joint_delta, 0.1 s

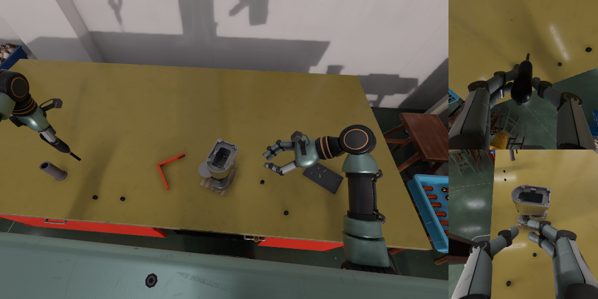R joints 5 11 113 63 -101 28, 440 -101 261, 6 77 -64, 100 -8 0, 14, tips 0 -16 146, 12 15 146, -12 15 146. L joints 12 60 88 45 -97 49, 457 614 266, 5 26 -97, -60 -77 -23, 23, tips 0 21 145, 12 -17 146, -12 -22 147. Torso joints 811. Base. Camera 123 9 799, 54 5 -84, 10 -100 0

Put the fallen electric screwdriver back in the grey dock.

R500501500501501500499t500500500i500500500m500500500 L538496449481492422485t500491497i500501500m500513496 B500500500
